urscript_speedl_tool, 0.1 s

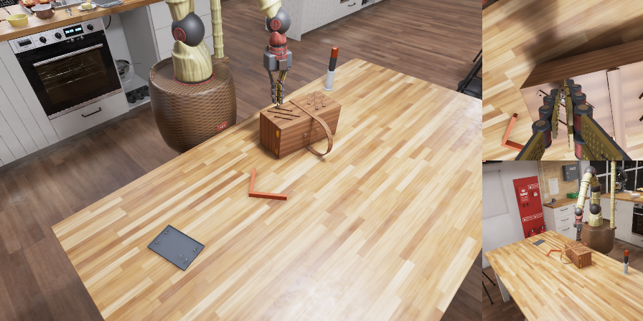R 122 633 1055, 3 100 -9, 94 1 34, 6. Base. Camera 1587, -2 67 74, 100 2 0

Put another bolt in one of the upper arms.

speedl(in_tool([0.010, -0.005, 0.009, 0.00, 0.00, 0.00]), a=5)
rq_move(254)
set_base([0.000, 0.000, 0.00])
